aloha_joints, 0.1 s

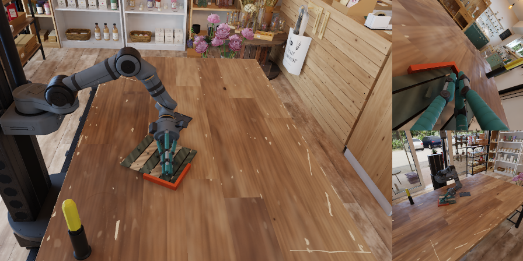R joints 22 -25 57 95 -104 86 -144, 613 -311 35, 3 -94 -35, 1 -35 94, 9. Torso joints 584. Base. Camera 624 -1090 802, 9 80 -60, 100 -6 6
[0.383, -0.444, 0.998, 1.664, -1.817, 1.509, -2.511, 0.07, 0.584, 0.000, 0.000, 0.000]

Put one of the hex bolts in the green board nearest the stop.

[0.381, -0.444, 1.005, 1.660, -1.817, 1.509, -2.508, 0.06, 0.584, 0.000, 0.000, 0.000]
